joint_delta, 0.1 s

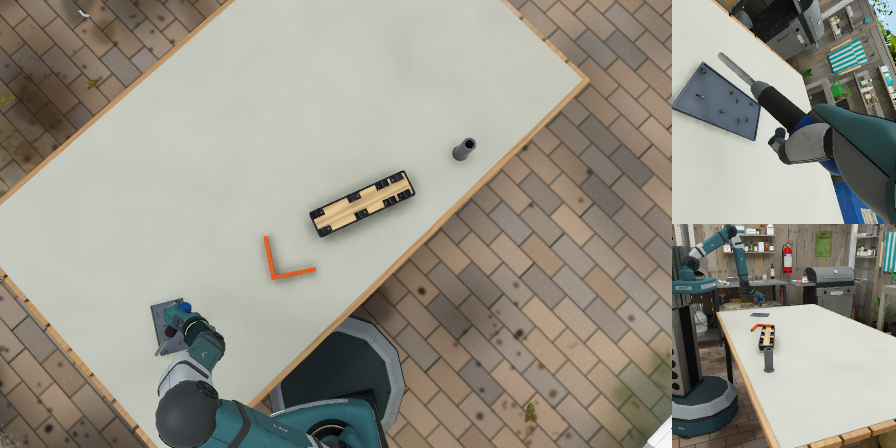R joints -41 48 125 -38 -29, 439 321 91, 34 -10 -93, 44 90 7, 0, tips 36 62 103, 20 35 71, 6 36 70. Torso joints 710. Base. Camera 432 -86 1386, 11 -3 -99, -22 -98 1

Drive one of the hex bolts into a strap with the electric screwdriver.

R521519489513572500t498503499i502510486m501509482 B500500500
